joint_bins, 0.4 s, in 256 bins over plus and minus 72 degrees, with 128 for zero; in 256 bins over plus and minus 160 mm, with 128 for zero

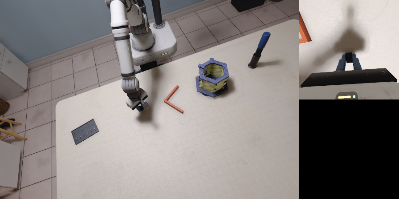R joints 15 32 112 0 35 -46, 536 -128 44, 1 0 -100, 52 -86 1, 20. Torso joints 419. Base. Camera 1062 -42 937, -53 -2 -85, 23 96 -17

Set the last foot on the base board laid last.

111 119 131 128 134 141 32 128 128 128 128
